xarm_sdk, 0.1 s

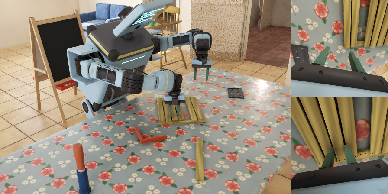R 404 76 29, 2 -1 -100, 68 73 1, 30. L 388 343 161, 0 0 -100, -87 -50 0, 58. Base. Camera 1319 -1015 810, -65 62 -43, 70 71 -4
right.set_servo_cartesian([404.2, 75.9, 28.9, 179.4, 1.4, 136.8])
right.set_gripper_position(231)
left.set_servo_cartesian([388.1, 343.5, 161.2, -179.9, 0.2, -60.1])
left.set_gripper_position(448)
base.move(0.0, 0.0, 0.0)

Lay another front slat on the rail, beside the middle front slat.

right.set_servo_cartesian([404.2, 75.9, 28.9, 179.5, 1.5, 136.8])
right.set_gripper_position(339)
left.set_servo_cartesian([388.1, 343.5, 161.1, -179.9, 0.1, -60.0])
base.move(-0.1, -0.2, 0.0)
